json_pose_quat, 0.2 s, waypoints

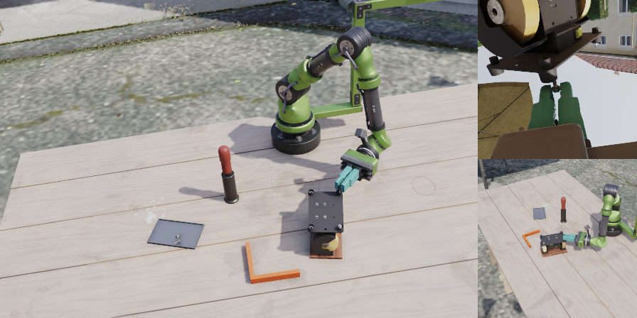R 400 56 136, 70 -71 -3, 71 71 -1, 8. Camera 1516 -245 1210, -77 2 -64, 11 99 -11
{"arm": {"position": [0.400, 0.056, 0.136], "rotation": [0.643, 0.272, 0.663, -0.271], "gripper": 0.008}}

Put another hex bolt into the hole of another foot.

{"arm": {"position": [0.395, 0.054, 0.136], "rotation": [0.639, 0.279, 0.665, -0.270], "gripper": 0.000}}
